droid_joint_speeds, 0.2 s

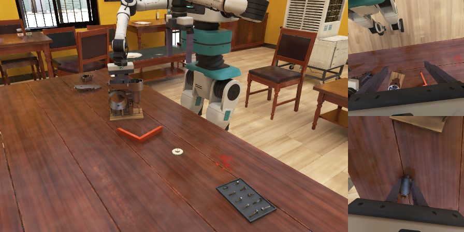R joints 88 14 -125 71 -80 58 -15, 512 -114 20, -1 -4 -100, 94 -33 0, 34. L joints 93 54 -80 120 -83 100 -113, 383 218 271, -1 0 -100, 0 100 0, 128. Torso joints 401. Base. Camera 1066 1151 553, -52 -73 -44, -82 57 1

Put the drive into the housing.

[0.00, 0.00, 0.00, 0.00, 0.00, 0.00, 0.00, 0.81, 0.00, -0.01, 0.00, 0.00, 0.00, 0.00, 0.08, 0.00, 0.000, 0.000, 0.000, 0.00]
